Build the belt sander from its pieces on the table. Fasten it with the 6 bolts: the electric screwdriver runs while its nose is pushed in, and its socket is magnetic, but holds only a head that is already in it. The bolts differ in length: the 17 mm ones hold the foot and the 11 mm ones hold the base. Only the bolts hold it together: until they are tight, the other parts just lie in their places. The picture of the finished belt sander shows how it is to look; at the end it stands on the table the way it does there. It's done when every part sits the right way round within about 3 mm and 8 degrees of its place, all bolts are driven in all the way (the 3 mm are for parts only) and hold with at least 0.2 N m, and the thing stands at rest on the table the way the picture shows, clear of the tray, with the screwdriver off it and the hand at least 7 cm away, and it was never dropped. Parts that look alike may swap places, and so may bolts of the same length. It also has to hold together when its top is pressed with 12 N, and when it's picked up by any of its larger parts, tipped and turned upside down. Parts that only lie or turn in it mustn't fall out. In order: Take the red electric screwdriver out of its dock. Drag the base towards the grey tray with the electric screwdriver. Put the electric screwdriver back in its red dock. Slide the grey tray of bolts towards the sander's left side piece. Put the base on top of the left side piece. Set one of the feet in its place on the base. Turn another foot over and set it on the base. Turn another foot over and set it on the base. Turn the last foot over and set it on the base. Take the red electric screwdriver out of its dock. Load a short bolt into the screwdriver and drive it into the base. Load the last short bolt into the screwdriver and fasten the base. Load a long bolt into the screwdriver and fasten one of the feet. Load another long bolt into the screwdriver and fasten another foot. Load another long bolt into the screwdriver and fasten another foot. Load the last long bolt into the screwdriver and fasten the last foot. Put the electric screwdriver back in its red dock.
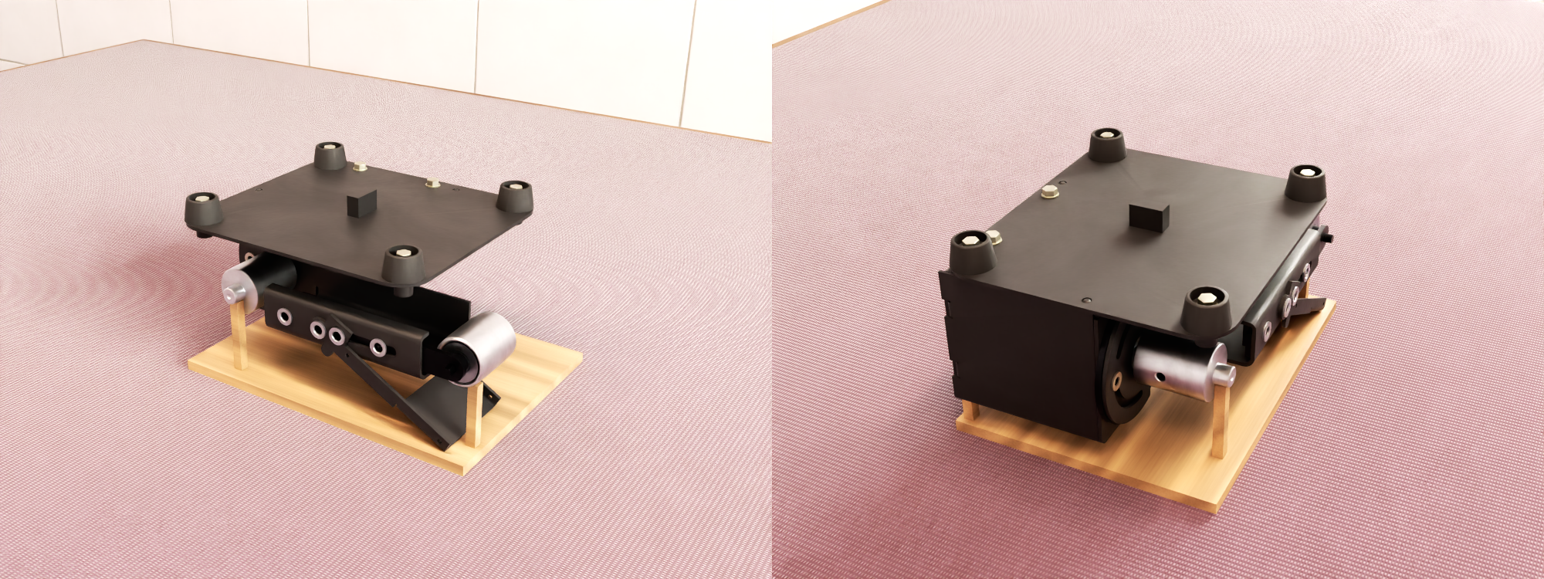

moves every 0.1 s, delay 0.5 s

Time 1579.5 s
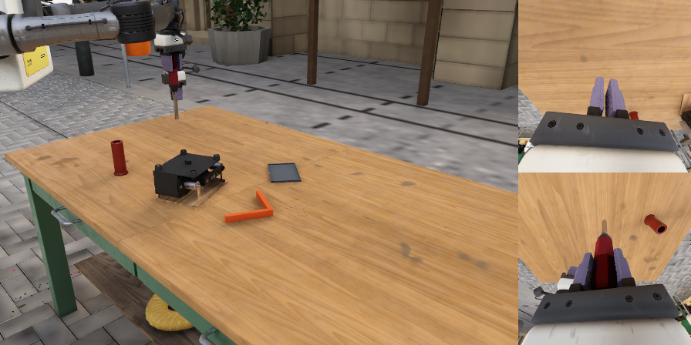C522 R424566641499600500443500418030e420520560 L412605699501600500555499416008e349524742

hold
hold
hold
hold
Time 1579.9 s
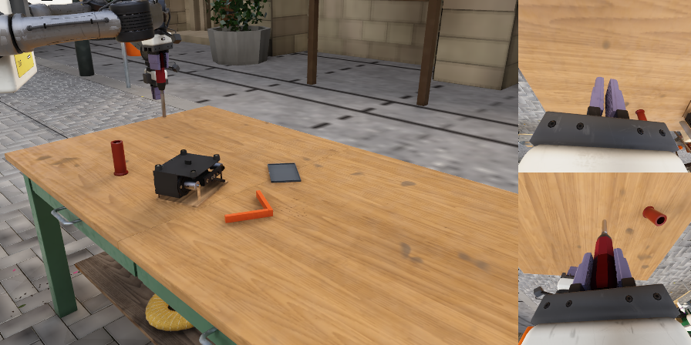C522 R413566647499600500452500412030e418520566 L396605704500600500563500422008e332524740

hold
hold
hold
hold
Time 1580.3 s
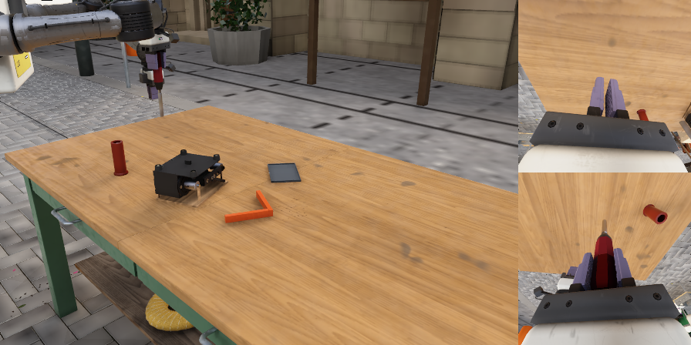C522 R413566647499600500453500412030e418520566 L395605704501600500564499423008e331524740

hold
hold
hold
hold
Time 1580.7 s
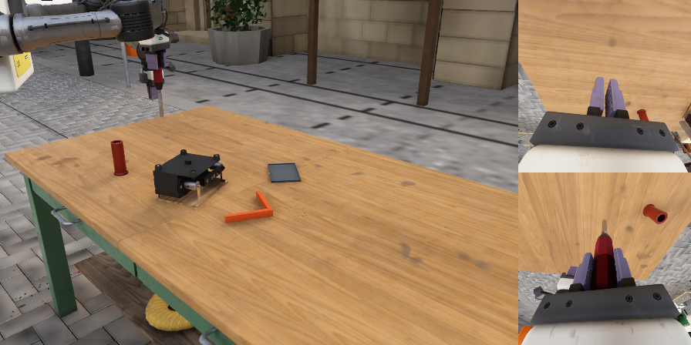C522 R413566647499600500453500412030e418520566 L395605704500600500564500423008e331524740

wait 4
R499499499
R495499493500498500500
R488498486500496500500
R478497475500492500500
R470495465500487500500
R466495459500483500500
R465495458499482501500
R464497459499481501500e503496471
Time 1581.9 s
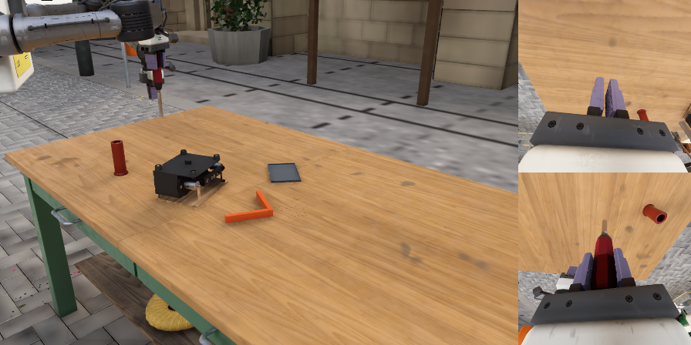C522 R411566646499600500454500411030e419520564 L395605704500600500564500423008e331524740

R464499459499481501500
R468506462499483500500
R473514468500486500500
R481517479500491501500
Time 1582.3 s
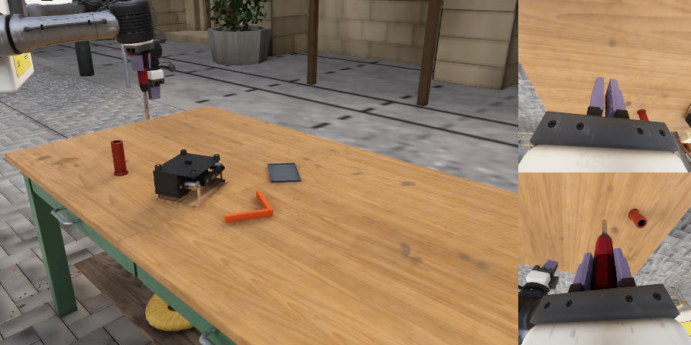C522 R399564631500600501472501404030e421520551 L395605704500600500564499423008e331524740

R490515488500495501500
R497509496
R500505499
hold
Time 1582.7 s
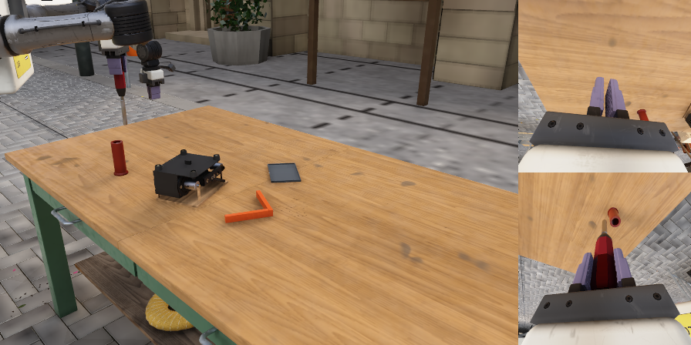C522 R386566615500600500496500400030e422521542 L395605704500600500564499423008e331524740

hold
hold
hold
hold
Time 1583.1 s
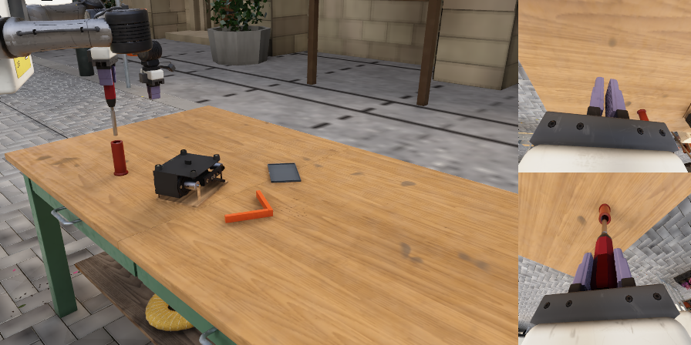C522 R382571611499600500503500400030e422524540 L395605704500600500564499423008e331524740

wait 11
R500500500
R500503500
R501506500
R501509500
R501511500
R501513500
R500515500
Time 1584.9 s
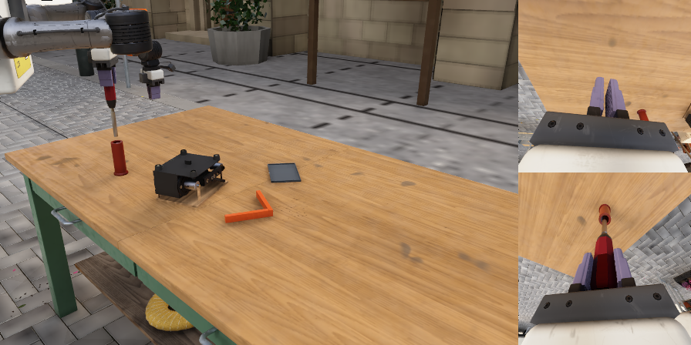C522 R382572611499600500503500400030e422525540 L395605704500600500564500423008e331524740

R500518500
R499523500
R500528500
R500530500
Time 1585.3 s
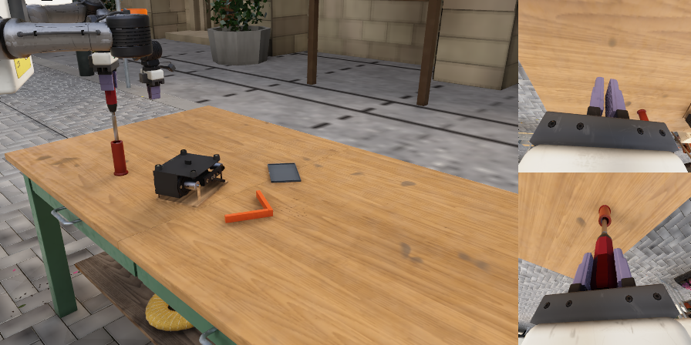C522 R382576611499600500503500400030e422528540 L395605704500600500564500423008e331524740

R500531500
R499529500
R499525501e498512502
R500518501
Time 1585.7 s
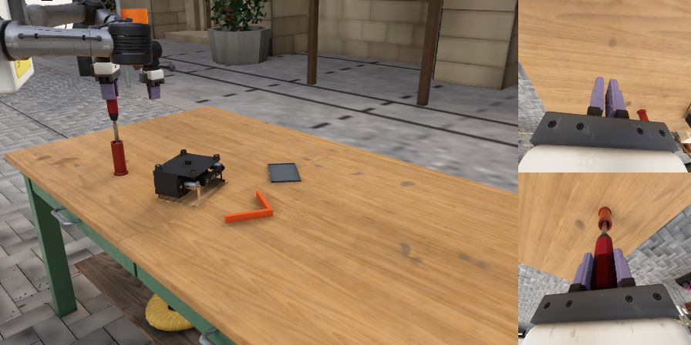C522 R382585611499600500503500400030e422535540 L395605704500600500564500423008e331524740

R501510500
R501505499
R501502500
R501502501
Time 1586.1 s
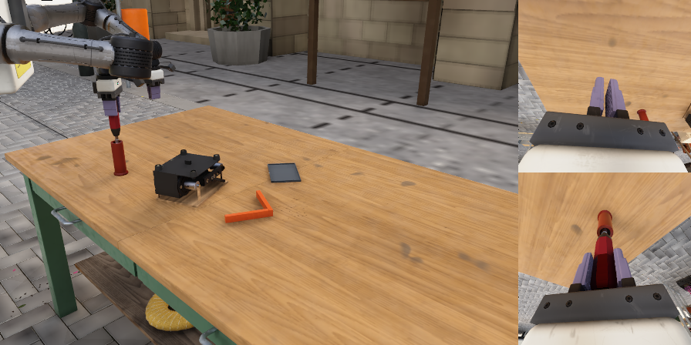C522 R382598611499600500503500400030e421542540 L395605704500600500564500423008e331524740

hold
hold
hold
hold
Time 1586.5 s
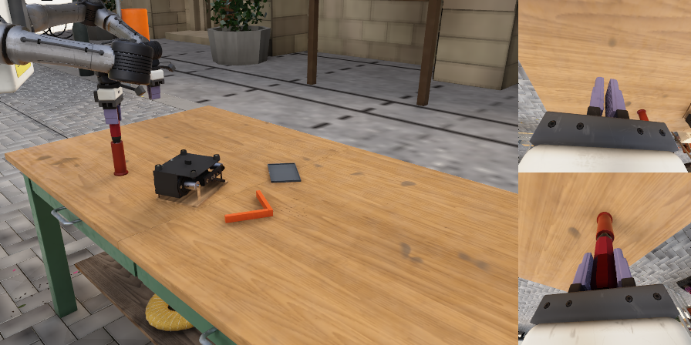C522 R382602611498600500503500400030e421544540 L395605704500600500564500423008e331524740

hold
hold
hold
R501501501501500499516
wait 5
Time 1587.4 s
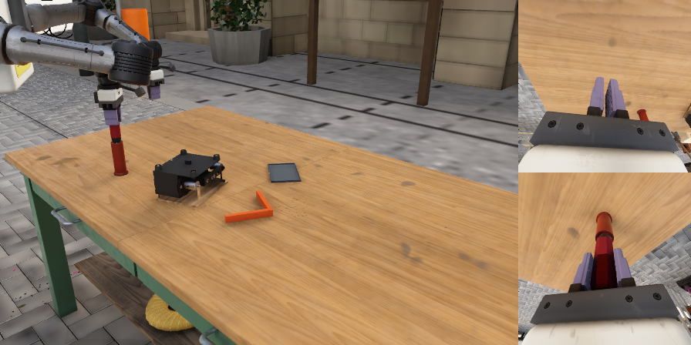C522 R382603611498600499503499400030e421544540 L395605704500600500564500423008e331524740

hold
hold
hold
hold
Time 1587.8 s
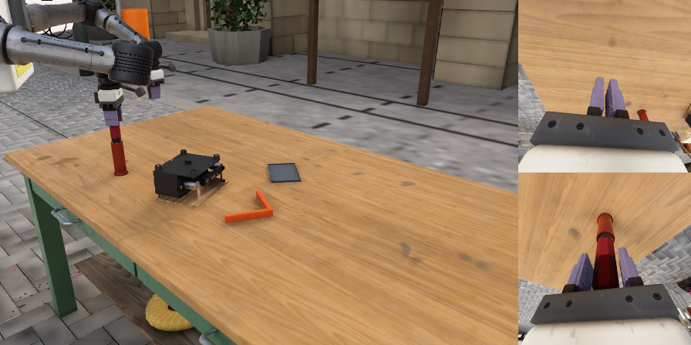C522 R382603611499600500503500400046e421544540 L395605704500600500564500423008e331524740

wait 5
R500495500
R500489500
R501480500
R501473500
R501469500
R501469500
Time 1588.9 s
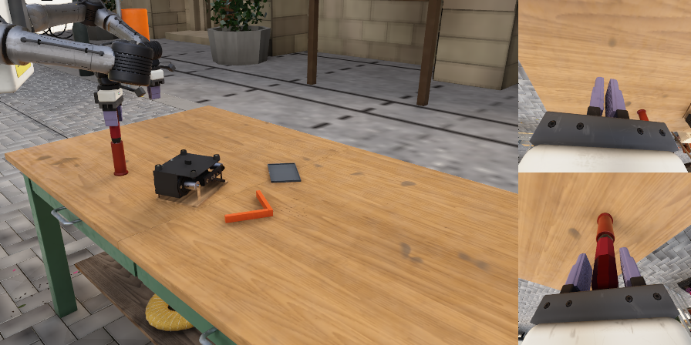C522 R382603611499600500503500400046e421544540 L395605704500600500564500423008e331524740

R500475500
R499483499
R499491500
R500497500
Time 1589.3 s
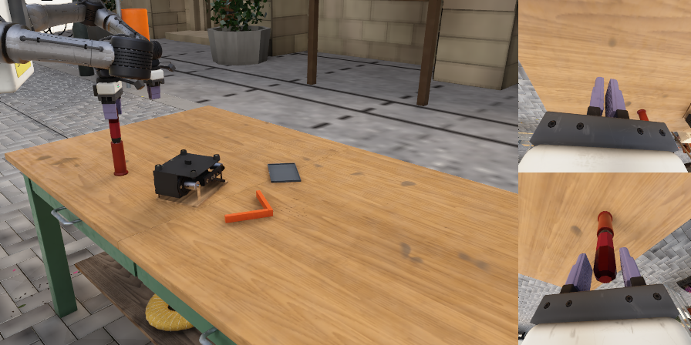C522 R382594611499600500503500400046e422537540 L395605704500600500564500423008e331524740

hold
hold
hold
hold
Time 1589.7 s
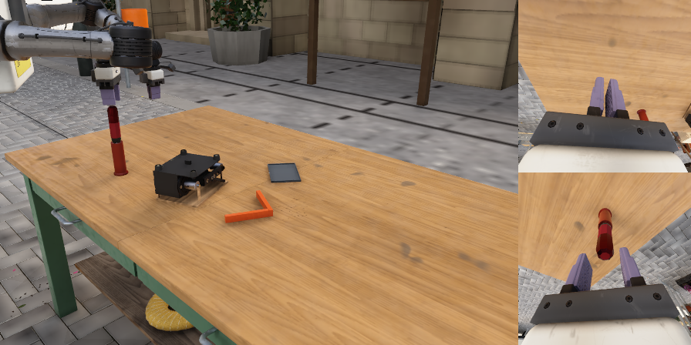C522 R382585611499600500503500400046e422533540 L395605704500600500564500423008e331524740

hold
hold
hold
hold
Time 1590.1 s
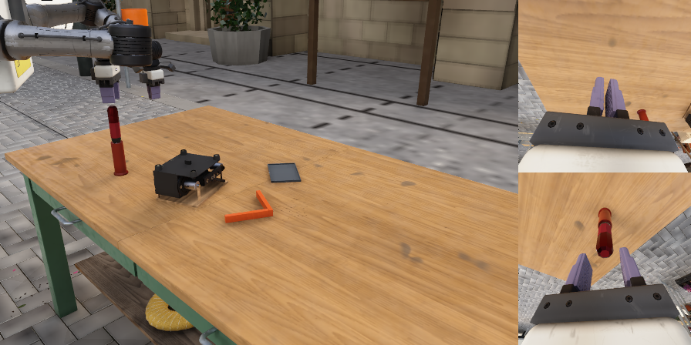C522 R382584611499600500503500400046e422532540 L395605704500600500564500423008e331524740

hold
hold
hold
hold
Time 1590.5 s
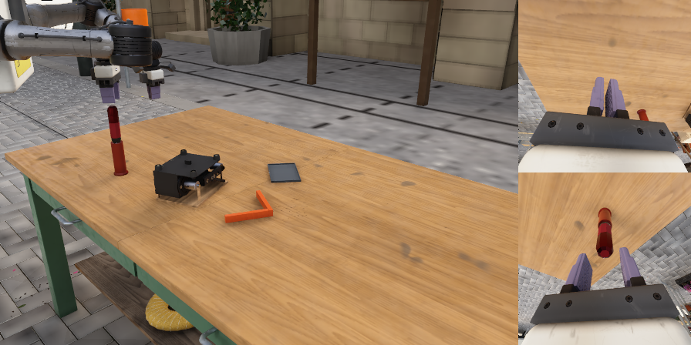C522 R382584611499600500503500400046e422533540 L395605704500600500564500423008e331524740

done
